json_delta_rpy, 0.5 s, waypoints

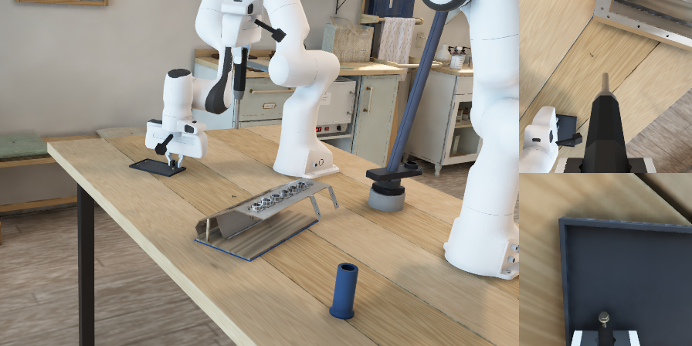R 428 -491 22, 0 0 -100, 58 -81 0, 10. L 411 -180 395, 0 0 -100, 77 64 0, 28. Camera 1229 1119 595, -54 -78 -31, -83 55 8

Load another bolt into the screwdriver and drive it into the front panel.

{"right": {"position": {"x": 0.3, "y": 1.0, "z": -2.6}, "rotation": {"roll": 0.5, "pitch": -0.4, "yaw": 0.0}}, "left": {"position": {"x": -0.1, "y": 0.0, "z": 0.9}, "grip": 0.00}}
